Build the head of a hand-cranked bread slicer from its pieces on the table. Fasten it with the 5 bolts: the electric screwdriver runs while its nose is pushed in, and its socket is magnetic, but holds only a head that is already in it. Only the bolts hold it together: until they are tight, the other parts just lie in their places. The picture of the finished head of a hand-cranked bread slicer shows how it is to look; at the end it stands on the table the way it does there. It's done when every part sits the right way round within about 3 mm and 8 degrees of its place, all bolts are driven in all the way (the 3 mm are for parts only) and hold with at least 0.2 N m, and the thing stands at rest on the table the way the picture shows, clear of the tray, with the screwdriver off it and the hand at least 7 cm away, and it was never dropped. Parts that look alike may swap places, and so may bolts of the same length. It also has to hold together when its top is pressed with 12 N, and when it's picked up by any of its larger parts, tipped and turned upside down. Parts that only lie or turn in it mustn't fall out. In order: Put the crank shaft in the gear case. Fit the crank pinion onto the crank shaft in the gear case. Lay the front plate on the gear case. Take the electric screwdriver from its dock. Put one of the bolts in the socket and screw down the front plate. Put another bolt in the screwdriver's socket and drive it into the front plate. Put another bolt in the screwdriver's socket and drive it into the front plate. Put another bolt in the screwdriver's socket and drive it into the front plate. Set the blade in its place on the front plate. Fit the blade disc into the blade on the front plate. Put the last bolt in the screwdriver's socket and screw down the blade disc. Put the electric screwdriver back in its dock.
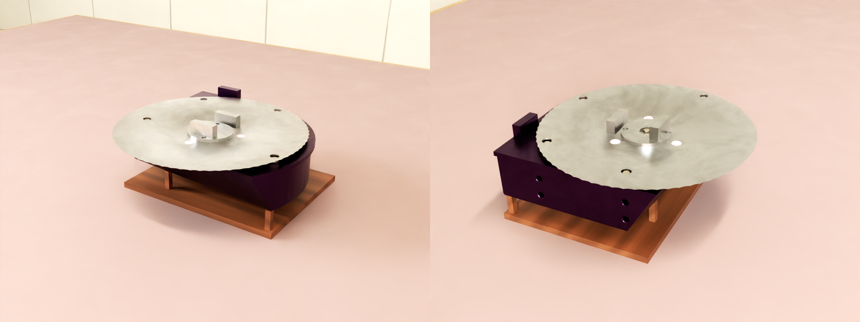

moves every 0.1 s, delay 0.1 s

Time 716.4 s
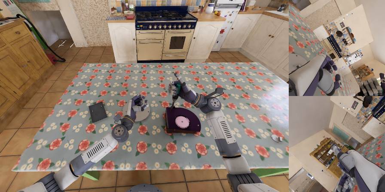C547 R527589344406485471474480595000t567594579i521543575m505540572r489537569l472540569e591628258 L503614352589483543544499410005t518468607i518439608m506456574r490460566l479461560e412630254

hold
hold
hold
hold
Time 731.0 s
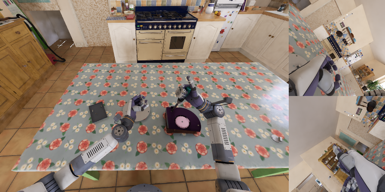C547 R537589339410470469478469593000t567594579i521543575m505540572r489537569l472540569e579634253 L503614352589483543544499410005t518468607i518439608m506456574r490460566l479461560e412630254

R487500505497500492500
R486500506496500492500
R485500507497500492500
R486501506497500492500
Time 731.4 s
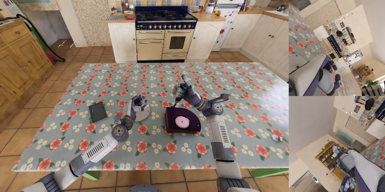C547 R532590341407477470476475594000t567594579i522543574m505540571r489537569l472540569e581633255 L503614352589483543544499410005t518468607i518439608m506456574r490460566l479461560e412630254

R488501504498500494500r500501495l500500497
R492501503499501496500m500501495
hold
R499500500500500499500
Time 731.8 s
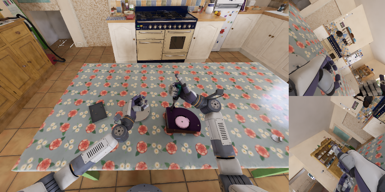C547 R528591344406484471474480595000t567594579i522543574m505540571r489536568l472540569e583631257 L503614352589483543544499410005t518468607i518439608m506456574r490460566l479461560e412630254

Rm500501494
R500500500500500500500l500500497
hold
hold
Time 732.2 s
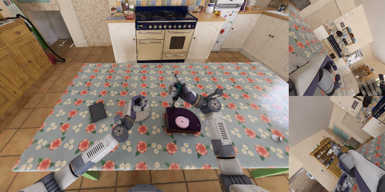C547 R527591344406484471474480595000t567594579i522543574m505539571r489536568l472539569e584631257 L503614352589483543544499410005t518468607i518439608m506456574r490460566l479461560e412630254

Re485505501
hold
hold
R499499500
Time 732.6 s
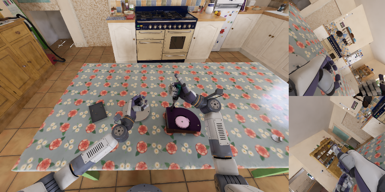C547 R528591344406484471475480595000t567594579i522543574m505539571r489536568l472539569e580632258 L503614352589483543544499410005t518468607i518439608m506456574r490460566l479461560e412630254

hold
hold
hold
hold
hold
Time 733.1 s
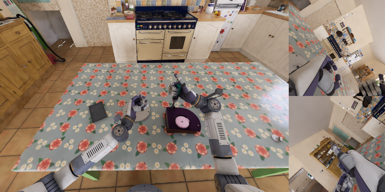C547 R527591344406484471474480595000t567594579i522543574m505539571r489536568l472539569e580632258 L503614352589483543544499410005t518468607i518439608m506456574r490460566l479461560e412630254

hold
hold
hold
hold
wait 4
